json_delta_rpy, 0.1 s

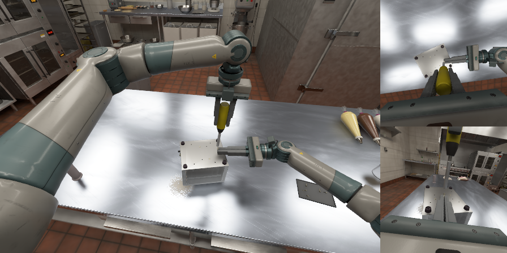R 599 -50 179, -1 99 -17, 100 1 0, 2. L 598 -35 351, 0 0 -100, 0 -100 0, 33. Camera 139 11 755, 71 11 -69, 15 -99 0

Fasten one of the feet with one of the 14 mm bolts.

{"right": {"grip": 0.00}, "left": {"position": {"x": 0.2, "y": 0.0, "z": -0.4}, "grip": 0.18}}
